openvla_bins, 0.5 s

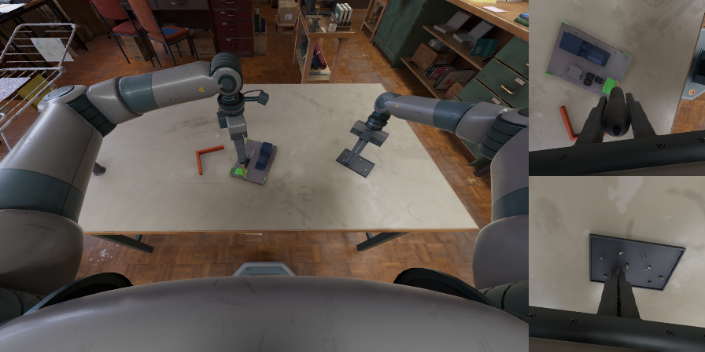R 387 -70 798, -23 73 64, 75 55 -36, 2. L -86 -88 617, 0 55 84, 27 81 -53, 34. Base. Head -1 56. Camera 648, 0 -55 -84

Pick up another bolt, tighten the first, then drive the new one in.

128 128 128 128 128 128 11 129 129 129 128 128 128 49 128 128 128 128 128
